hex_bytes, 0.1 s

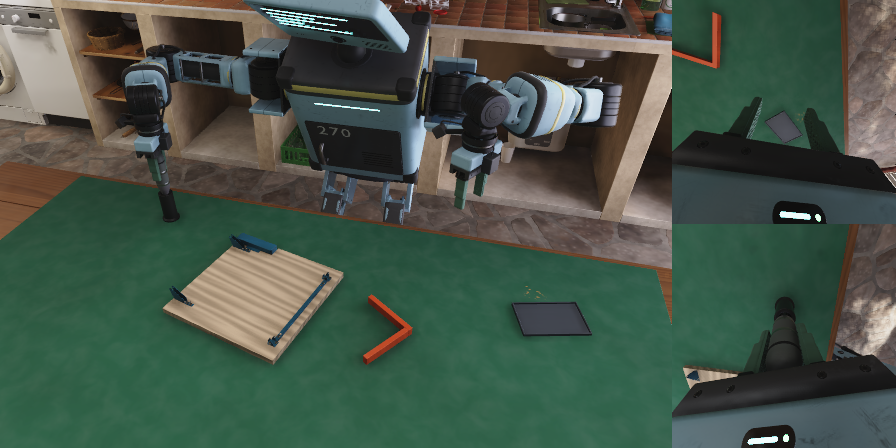R -482 736 1208, -3 100 1, 10 -1 99, 35. L 277 638 934, 0 100 -1, 72 1 69, 60. Base. Camera 889, -1 60 80, 100 1 0

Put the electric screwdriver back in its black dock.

80B804826800800800C54800800800800800800758800800800
